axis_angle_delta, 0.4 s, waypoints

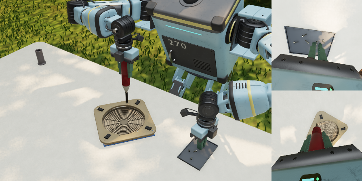R 401 -136 202, -1 -1 -100, -1 100 -1, 36. L 424 246 19, 0 0 -100, -99 15 0, 9. Base. Camera 1142 477 837, -63 -48 -61, -59 81 -2

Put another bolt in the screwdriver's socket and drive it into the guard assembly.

right position: 0.0 0.0 -0.2; gripper: 2.6
left position: 0.0 0.0 -0.3; rotation: -0.41 -0.67 -0.62 0.1; gripper: 1.0
